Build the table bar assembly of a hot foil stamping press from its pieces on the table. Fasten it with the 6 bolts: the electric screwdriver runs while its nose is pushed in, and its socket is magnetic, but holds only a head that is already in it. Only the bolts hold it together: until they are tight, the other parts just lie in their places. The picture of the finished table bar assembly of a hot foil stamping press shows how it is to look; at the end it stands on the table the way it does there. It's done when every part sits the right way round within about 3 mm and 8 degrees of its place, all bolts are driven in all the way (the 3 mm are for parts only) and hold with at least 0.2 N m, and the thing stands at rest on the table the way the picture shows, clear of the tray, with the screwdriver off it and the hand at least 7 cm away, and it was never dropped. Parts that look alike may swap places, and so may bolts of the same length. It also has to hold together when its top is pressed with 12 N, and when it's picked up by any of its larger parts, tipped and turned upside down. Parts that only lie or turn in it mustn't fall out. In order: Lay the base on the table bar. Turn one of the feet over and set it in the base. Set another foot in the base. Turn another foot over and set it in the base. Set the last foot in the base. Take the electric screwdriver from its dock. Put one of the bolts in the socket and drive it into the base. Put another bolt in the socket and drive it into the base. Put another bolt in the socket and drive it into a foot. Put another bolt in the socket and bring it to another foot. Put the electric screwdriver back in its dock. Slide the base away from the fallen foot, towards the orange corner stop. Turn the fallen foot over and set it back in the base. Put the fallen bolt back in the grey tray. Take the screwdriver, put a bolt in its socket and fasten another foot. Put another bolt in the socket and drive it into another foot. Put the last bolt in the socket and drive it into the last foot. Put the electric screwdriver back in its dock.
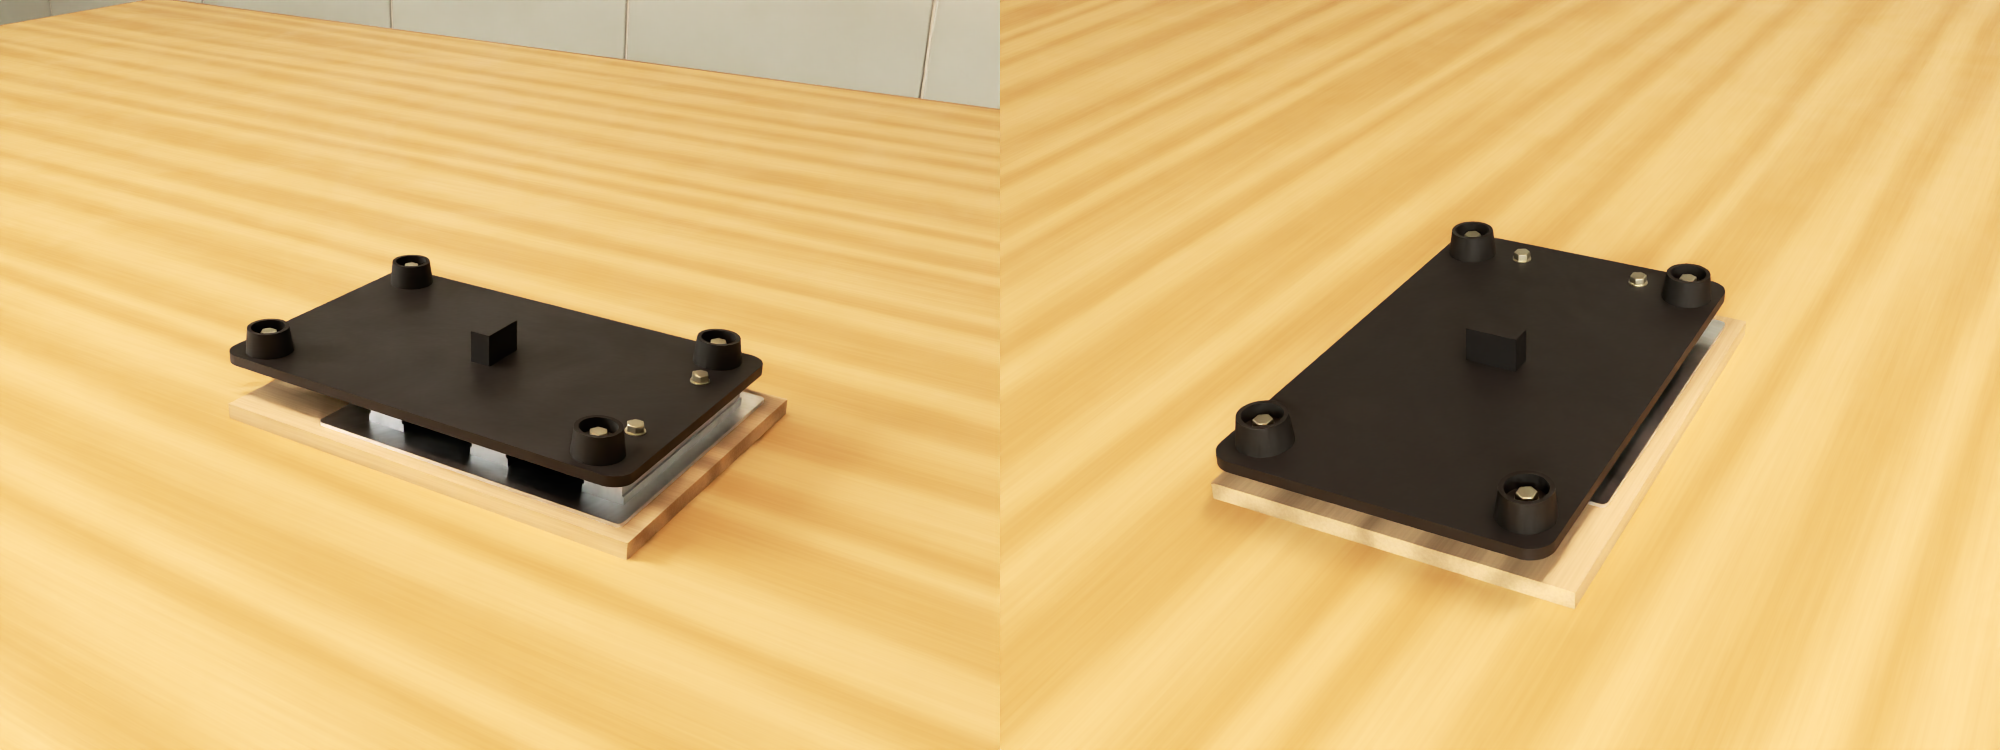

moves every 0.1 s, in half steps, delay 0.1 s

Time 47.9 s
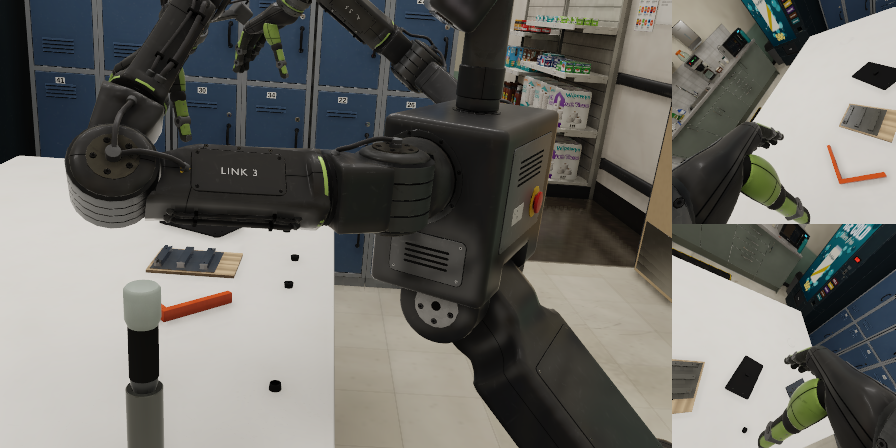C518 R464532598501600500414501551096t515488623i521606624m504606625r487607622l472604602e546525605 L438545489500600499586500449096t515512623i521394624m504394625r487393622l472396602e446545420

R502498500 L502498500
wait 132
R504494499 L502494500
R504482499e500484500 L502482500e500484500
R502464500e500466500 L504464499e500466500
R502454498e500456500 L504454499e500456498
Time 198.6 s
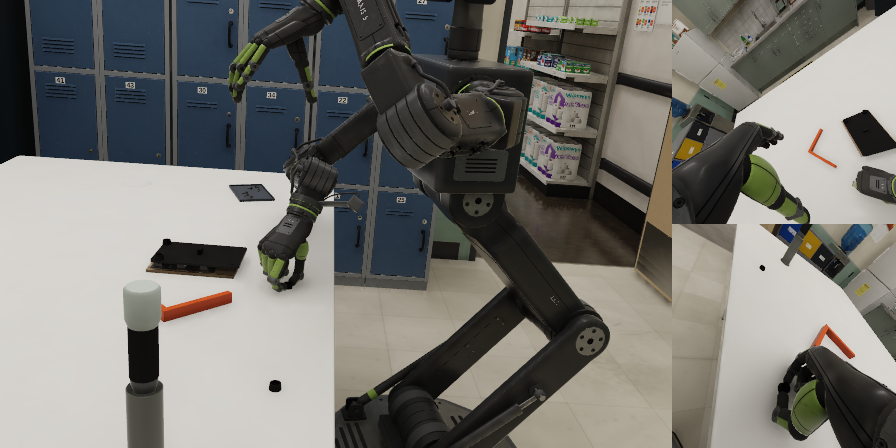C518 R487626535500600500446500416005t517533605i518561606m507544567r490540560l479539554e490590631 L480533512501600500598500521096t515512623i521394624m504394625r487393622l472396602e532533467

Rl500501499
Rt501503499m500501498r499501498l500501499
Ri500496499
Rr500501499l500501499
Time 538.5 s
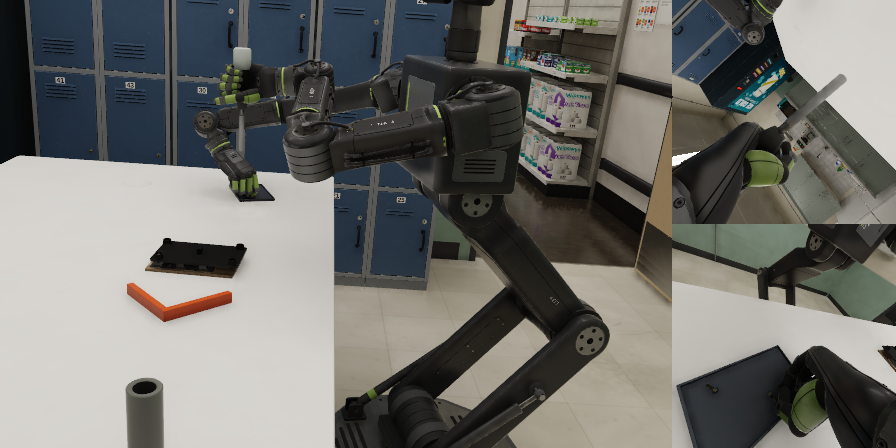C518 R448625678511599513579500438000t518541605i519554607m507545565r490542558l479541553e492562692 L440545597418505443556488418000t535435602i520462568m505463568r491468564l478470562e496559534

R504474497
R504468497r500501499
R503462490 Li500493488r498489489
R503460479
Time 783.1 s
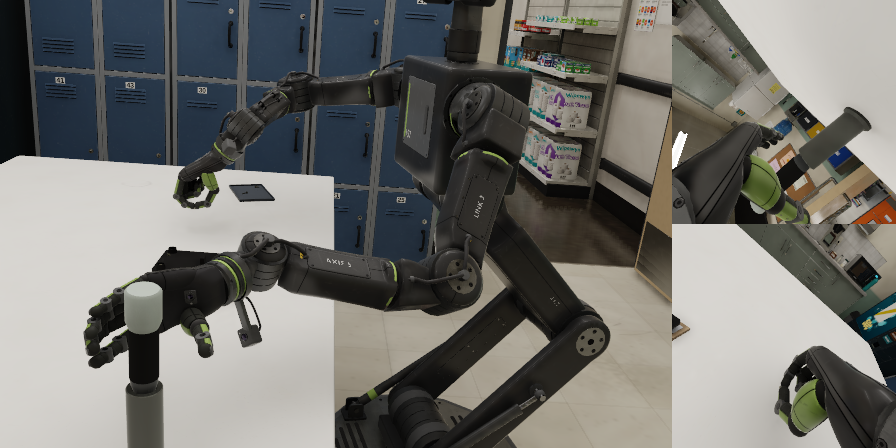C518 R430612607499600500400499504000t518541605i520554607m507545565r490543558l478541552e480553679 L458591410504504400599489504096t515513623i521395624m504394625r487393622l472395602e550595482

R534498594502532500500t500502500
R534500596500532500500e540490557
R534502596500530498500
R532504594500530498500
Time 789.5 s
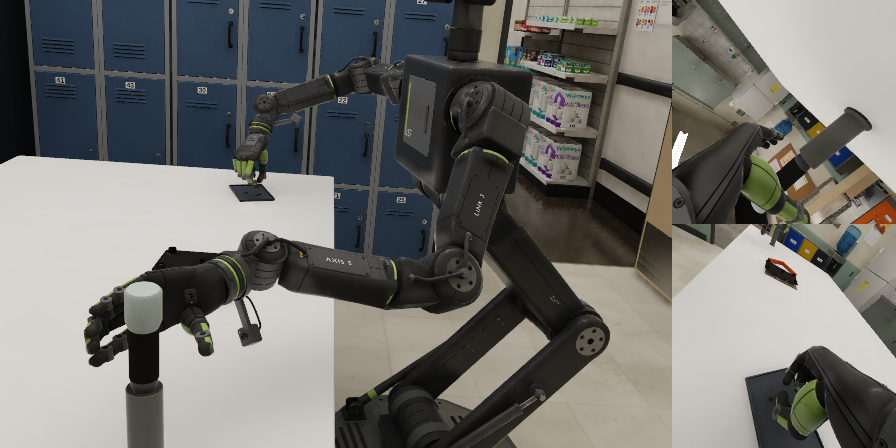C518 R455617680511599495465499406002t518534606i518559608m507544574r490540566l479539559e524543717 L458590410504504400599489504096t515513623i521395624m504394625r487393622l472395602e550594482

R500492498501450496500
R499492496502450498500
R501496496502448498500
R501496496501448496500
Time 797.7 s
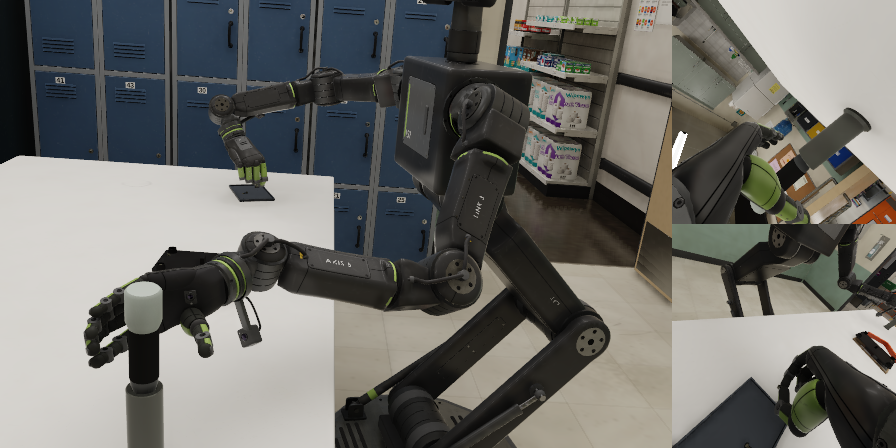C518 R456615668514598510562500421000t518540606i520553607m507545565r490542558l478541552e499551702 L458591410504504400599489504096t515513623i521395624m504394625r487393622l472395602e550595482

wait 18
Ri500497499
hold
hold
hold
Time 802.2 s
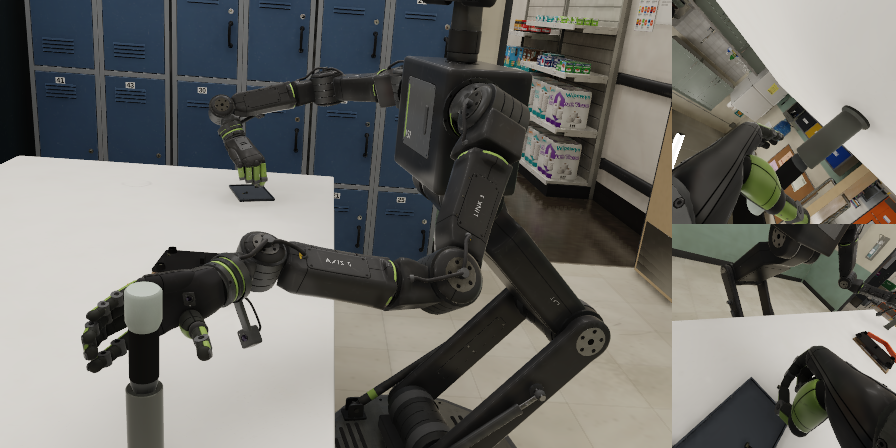C518 R456615669514598510562500421000t518540606i519553608m507545564r490542558l478541552e499551702 L458591407504505400599487504096t515513623i521395624m504394625r487393622l472395602e550593481

L503494453505500491500
L504494457
L505496461
L505496463
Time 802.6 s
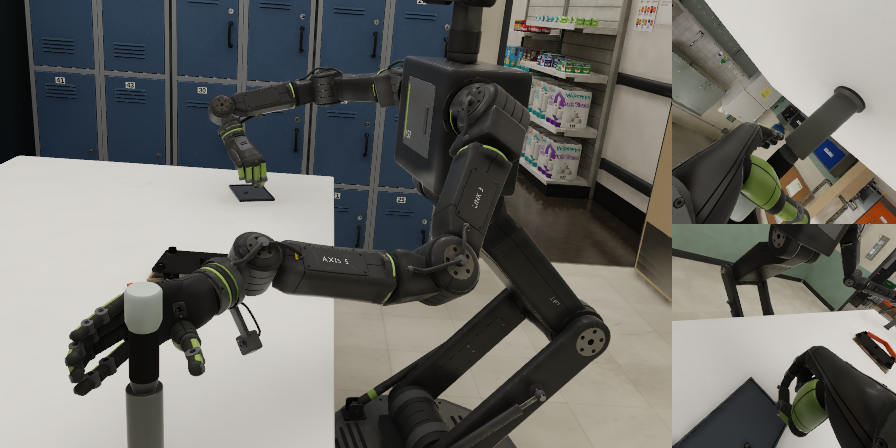C518 R456615668514598510562500421000t518540606i519553608m507545564r490542558l478541552e499551702 L458591397505507400598481504096t515513623i521395624m504394625r487393622l472395602e547587477

L505496465
L506498469
L505498479
hold
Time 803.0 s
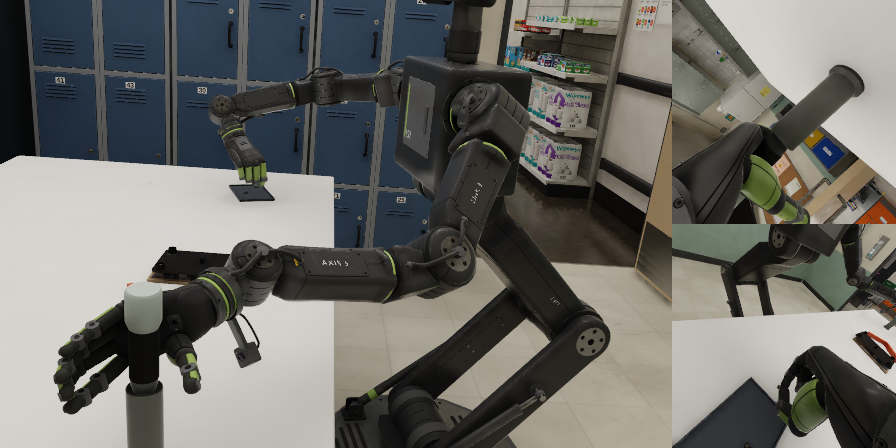C518 R456615668514598511562500421000t518540606i519553608m507545564r490542558l478541552e499551702 L458590389505507400598481503096t515513623i521395624m504394625r487393622l472395602e545584475

hold
hold
hold
Lt501499501i500502501l500501501
Lt505487504i500527503m500512501r500504501
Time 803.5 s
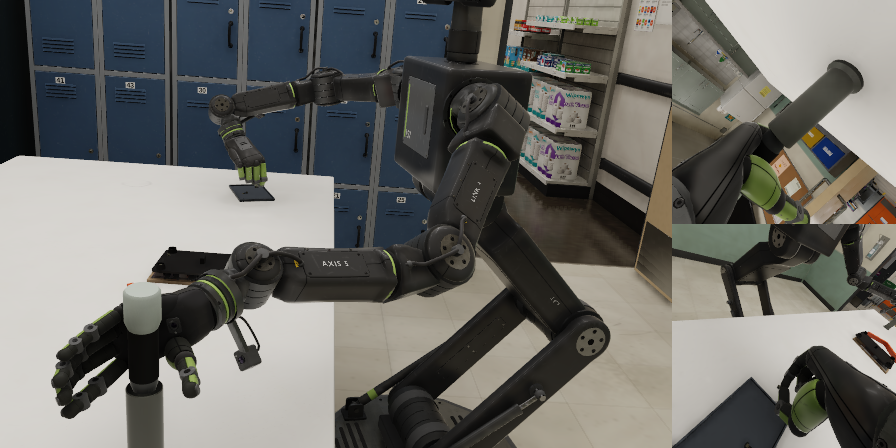C518 R456615668514598510562500421000t518540606i519553608m507545564r490542558l478541552e499551702 L459590388505507400598481503096t515513623i521395624m504394625r487393622l472395602e545584474

Lt512466503i500558486m500545489r500529500l501514506
Lt516438490i499560455m501560464r502565474l504546503
Lt512442481i499531442m501546444r503561448l506565477
Lt506465481i500503460r502532444l505547451
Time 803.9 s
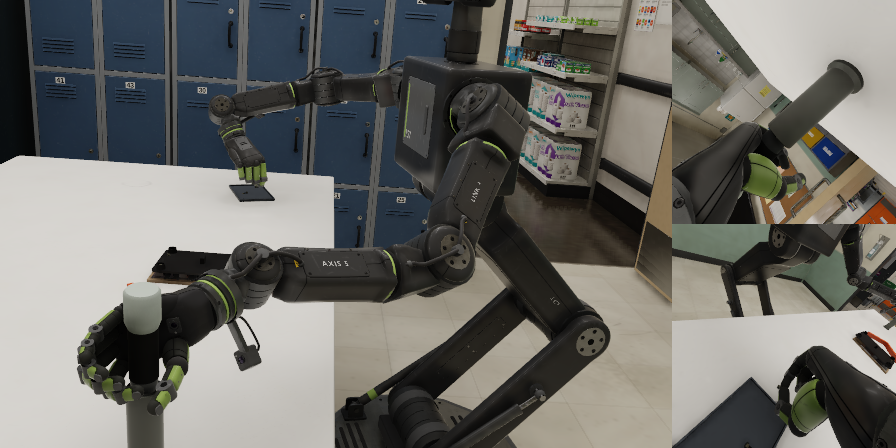C518 R456615668514598510562500421000t518540606i519553608m507545564r490542558l478541552e499551702 L459590388505507400598481503000t532454618i520462583m505457588r489459594l477446602e545584474

Lt501483487i500497484m500503477r501504465l501518454
Lt502492492i500498492m500500489l500500477
Lt500497496i500497492m500499489r500497486l500498486
Lt501495496i500497491m500498489r500496485l501497484
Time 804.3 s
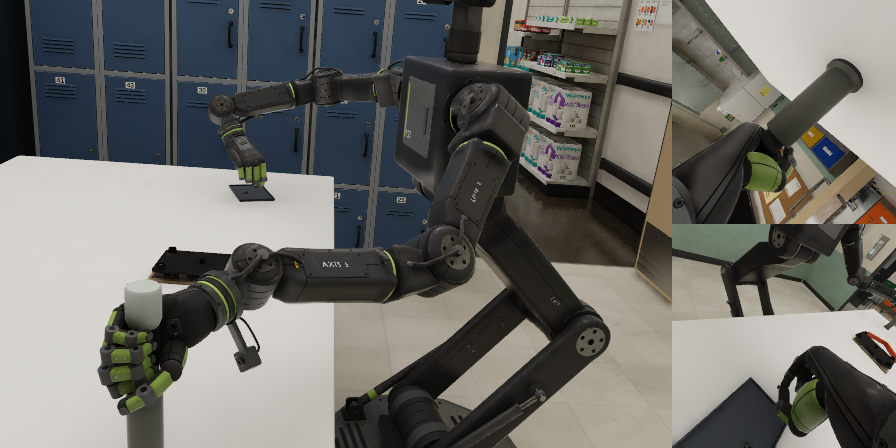C518 R456615668514598511562500421000t518540606i519553608m507545564r490542558l478541552e499551702 L459591388505507400598481503000t534440606i520462572m505461573r490466571l477466570e545583474

L502494502t501498499i501496491m500498488r500495485l501496483
L502484502t501498499i501495490m501497487r500493486l501495482
L503470504t500497498i501494489r500493484l501494481
L503460504m501495487r499491484l501493480
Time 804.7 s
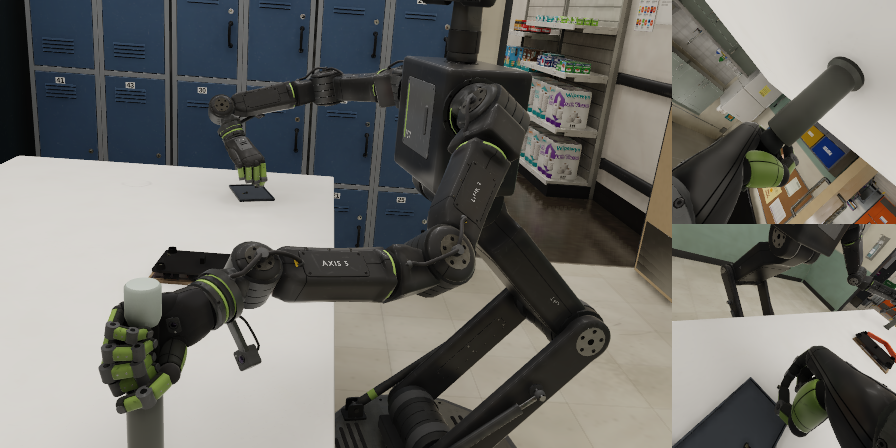C518 R456615668514598511562500421000t518540606i519553608m507545564r490542558l478541552e499551702 L459588388505507400598481504000t535438604i520463570m505462572r491467569l477466569e545583474

L502456502i501493489m500495486r499491482
L502450502i501493488r499490483l500492478
L502440502t500497498m500494485
L500428502r499490483l501491478
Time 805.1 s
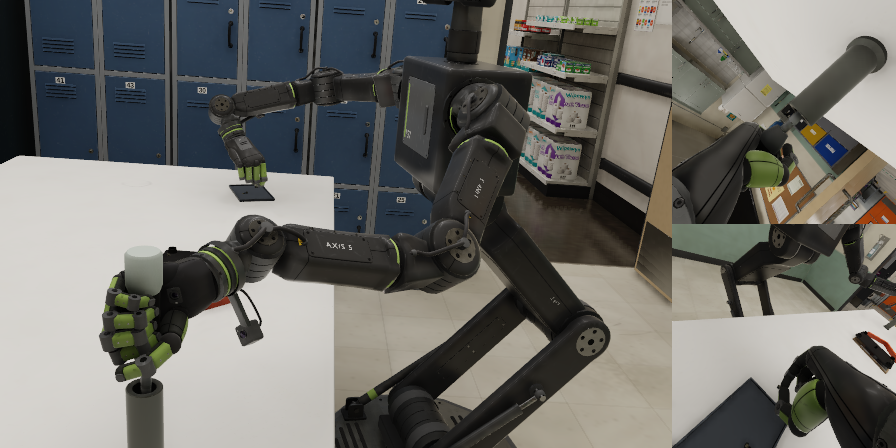C518 R456615668514598511562500421000t518540606i519553608m507545564r490542558l478541552e499551702 L459580388505507400598481503000t535438604i520463570m505462571r490467569l478467568e546580472

L500424502m501493485r499490482l500491478
L502428502m501493484l500491479
L502440502l500491477
L504454499502500500500i500492488r500490481l500491478
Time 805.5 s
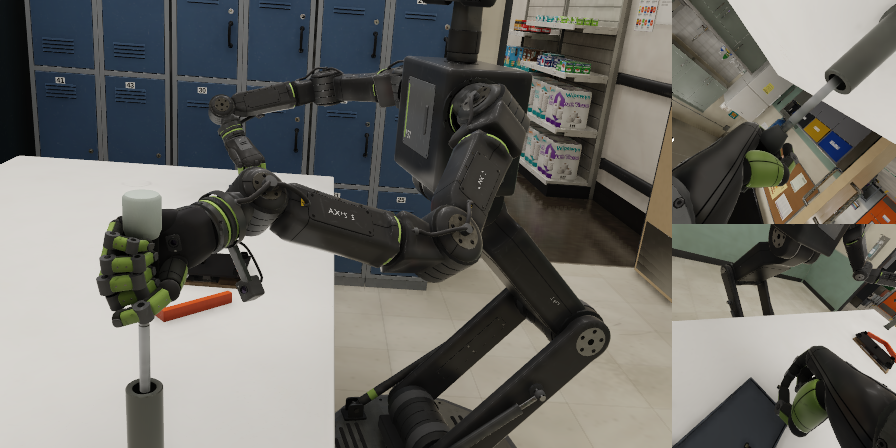C518 R456615668514598511562500421000t518540606i519553608m507545564r490542558l478541552e499551702 L459564388505507400598481503000t535437603i520463569m506462571r491468568l478468568e544573468

L504466501m500493484l500491476
L502480502m500493483l500491477
Lr499490481l500491476
L502496502m500493483l500490477
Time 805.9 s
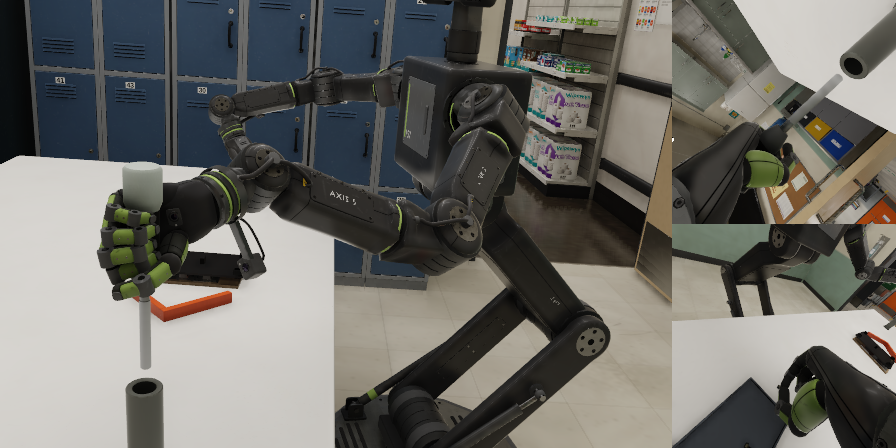C518 R456615668514598511562500421000t518540606i519553608m507545564r490542558l478541552e499551702 L459560388505507400598480503000t535437603i520464569m506463570r491469568l478469567e544572468

Lr499489480
Lm500493483
hold
Lm500493482
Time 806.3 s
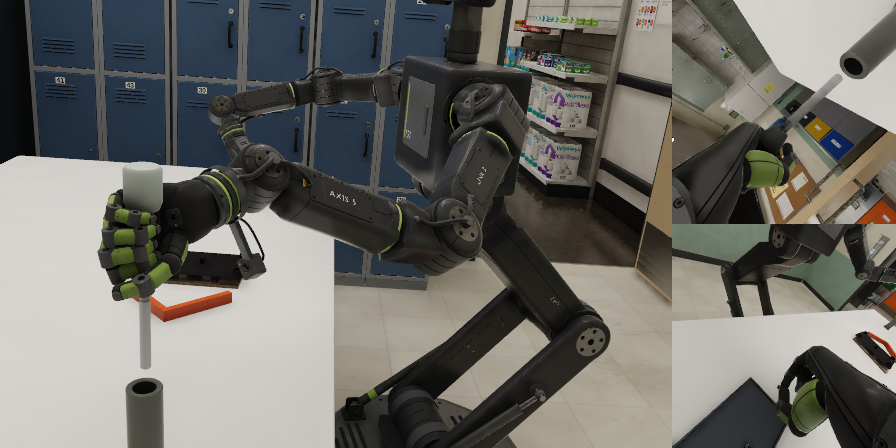C518 R456615668514598511562500421000t518540606i519553608m507545564r490542558l478541552e499551702 L459560388505507400598481503000t535437603i520464569m506464570r491469567l479469567e544572468

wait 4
Ll500490477
Li501492489
hold
hold
Lr499489481
Li500491490
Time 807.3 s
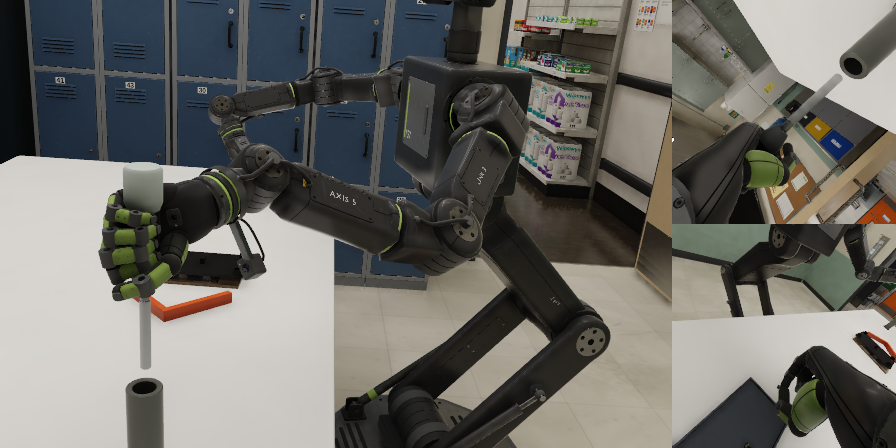C518 R456615668514598511562500421000t518540606i519553608m507545564r490542558l478541552e499551702 L459560388505507400598481503000t536437603i520464569m505464570r491470567l478470567e544572468

Ll499490477
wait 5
Lm499493482
hold
Lr498489481l499490477
hold
hold
hold
R501494496502504498500
R500490488505510493500 Lm500493482
R499488480508514489500 Lr499489481
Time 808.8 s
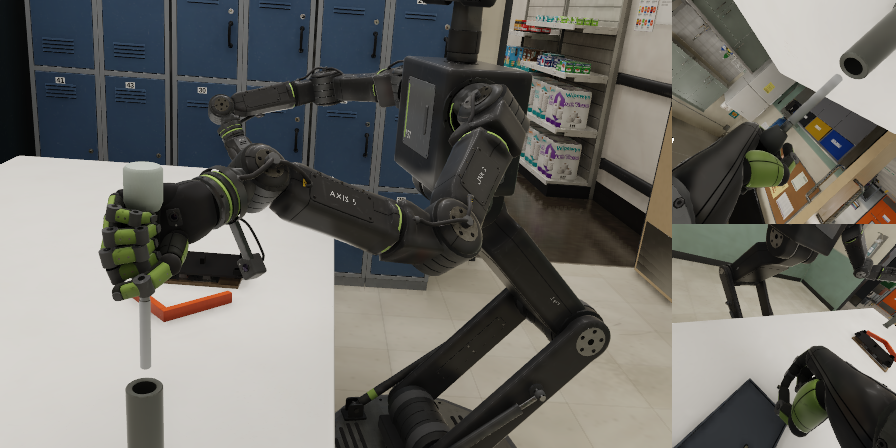C518 R456614668516598511560500420000t518540606i519553608m507545564r490542558l478541552e499551702 L459560388505507400598481503000t535437603i520464569m505464570r491470567l478470567e544572468

R501486476510518484500
R502482473512522482500
R500480470511524480500e479494481
R497480468511524480500
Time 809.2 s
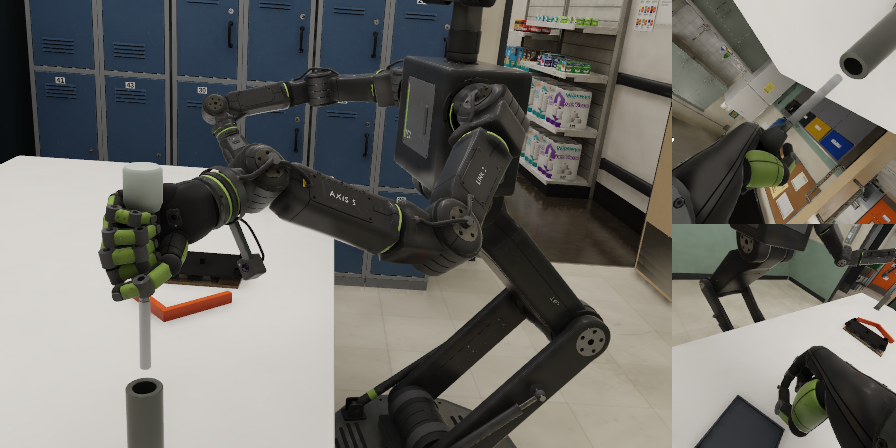C518 R456611662530594516547499412000t518540606i519553608m507545564r490542558l478541552e496551699 L459560388505507400598481503000t535437603i520464569m505464570r491470567l478470567e544572468

R497482468509524479500 Ll499490478
R499482468509524477500 Lr500489481
R502484469509526477500
R502482469507526479500 L501482508502502500500
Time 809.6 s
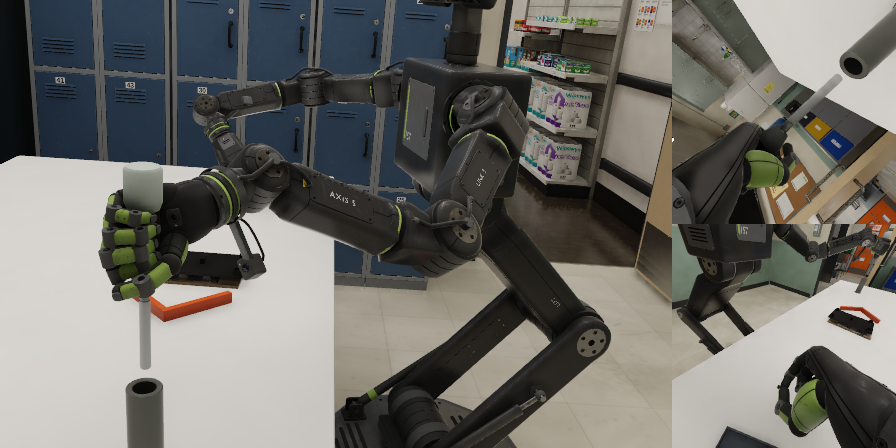C518 R456607654549586515530500405000t518540606i519553608m507545564r490542558l478541552e491551694 L459560388505507400598481503000t535437603i520464569m505464570r491470567l478470567e544572468

R504480471505524477500 L502464514m501493482
R504482471503524477500 L499458535502504502500
R502484471503526477500 L496462557500508502500i501491491
R500484472503524475500 L495470579500512500500
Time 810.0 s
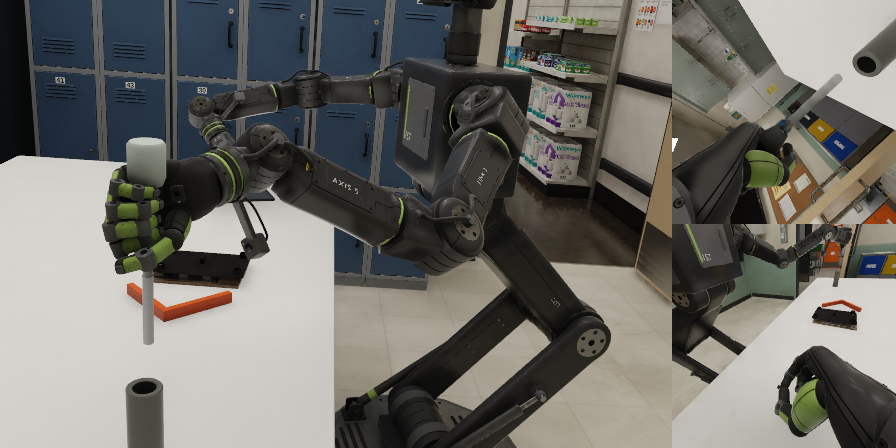C518 R457603647565576507511500401000t518540606i519553608m507545564r490542558l478541552e489552691 L458554393502508400598481500000t535437603i520464569m506464570r491470567l478470567e544571467

R502482471501524476500 L495476594502514500500
R504484469499526476500 L492480600502514500500
R503484467499526476500 L492478600500514500500m500493482r499489481
R501484467499524476500 L494480598502514500500
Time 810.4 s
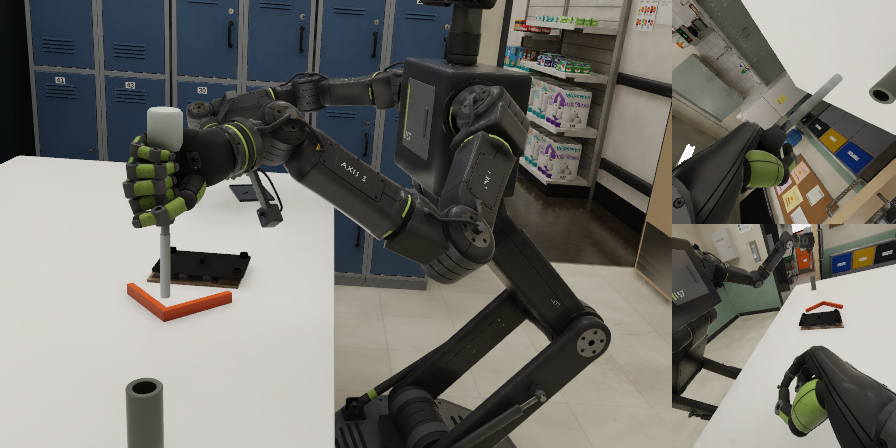C518 R458599640578562494492500400000t518540606i519553608m507545564r490542558l478541552e488554690 L456549413491507401598481490000t536437603i520464569m506464570r491470567l478470567e548574467

R504484469497524476500e502504500 L495484594502512500500
R504486469495524477500 L495486594502512500500
R504488469495524479500 L495486594502514502500
R504488471493524479500e514522510 L496486598502514500500
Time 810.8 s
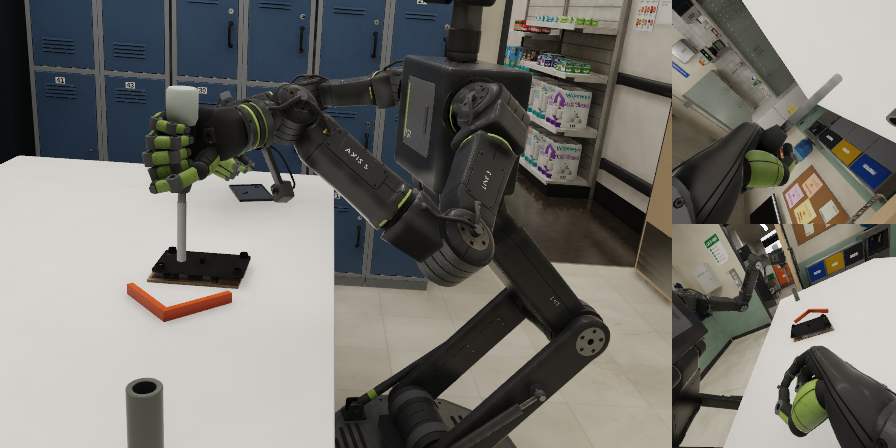C518 R458595632586546477474500403000t518540606i519553608m507545564r490542558l478541552e489555690 L455546434481507402596481480000t536437603i520464569m506464570r491470567l478470567e549575468

R504486473493522479500 L496482602500514500500i500491490m499492482r498489481
R504490473493520481500e518526510 L492482602500514500500
R504490473492520485500 L490482600502514500500
R505492477492518485500e520528509 L492480598502514500500
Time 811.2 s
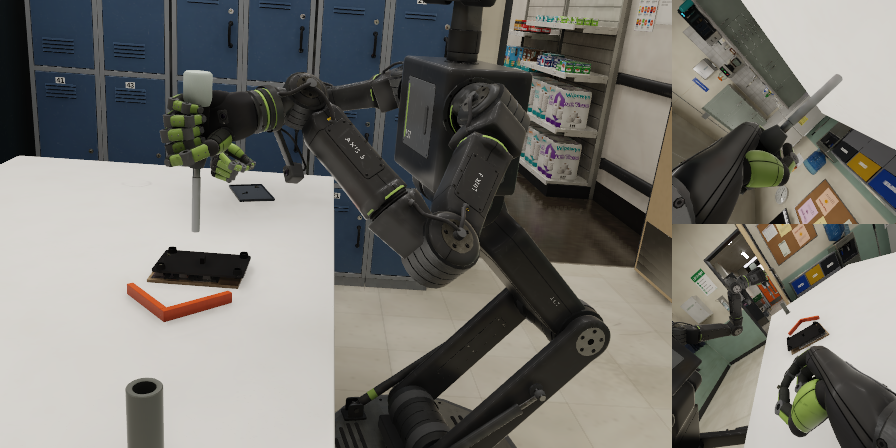C518 R458593624586532461459500409000t518540606i519553608m507545564r490542558l478541552e492560692 L453543456470506405593481469000t535437603i520464569m505464570r491470567l478470567e545578471

R505492479494516487500 L496478596502514502500
R505494479494514489500e517526506 L497478595502514500500
R503494479492514489500 L500480597502514500500r499489481
R503496479492514487500e517528504 L498484599502514500500
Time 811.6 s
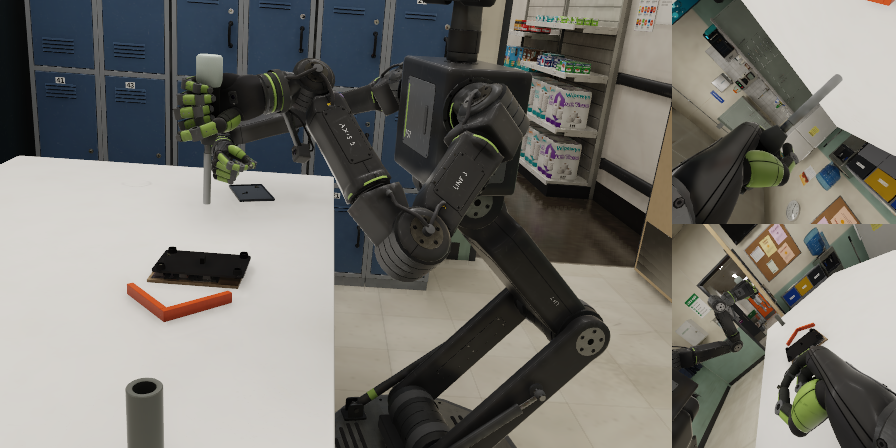C518 R459591619584521450449500414000t518540606i519553608m507545564r490542558l478541552e496565694 L451539477460506409589481459000t535437603i520464569m505464570r491470567l478470567e535578476

R503492479492514489500e519528503 L496490598500512500500m500493482
R505492477492514489500e518528501 L494492598500512500500
R505492479492514489500e518526501 L492492596502514500500
R505494479492514489500e518528501 L492492598502514500500
